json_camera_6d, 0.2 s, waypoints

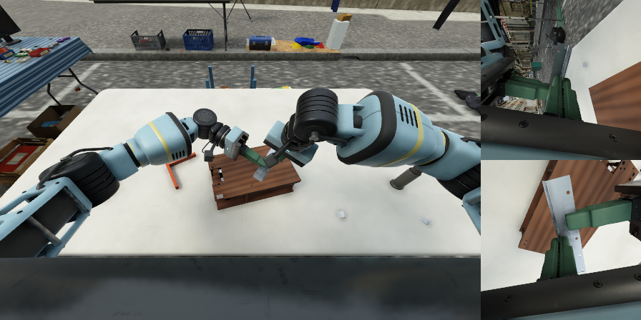R 103 -4 494, -14 35 93, -83 -55 9, 1. L 64 9 500, 83 56 -8, -14 35 93, 0. Base. Camera 603, 0 -62 -78
{"right": {"position": [0.103, -0.004, 0.494], "rotation": [-0.544, 0.756, -0.366, -0.828, -0.554, 0.086], "gripper": 0.001}, "left": {"position": [0.064, 0.009, 0.500], "rotation": [-0.547, 0.755, -0.363, -0.140, 0.346, 0.928], "gripper": 0.000}, "base": [0.000, 0.000, 0.000]}

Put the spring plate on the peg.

{"right": {"position": [0.103, -0.004, 0.494], "rotation": [-0.543, 0.756, -0.365, -0.828, -0.553, 0.087], "gripper": 0.012}, "left": {"position": [0.064, 0.009, 0.500], "rotation": [-0.547, 0.754, -0.364, -0.140, 0.346, 0.928], "gripper": 0.000}, "base": [0.000, 0.000, 0.000]}
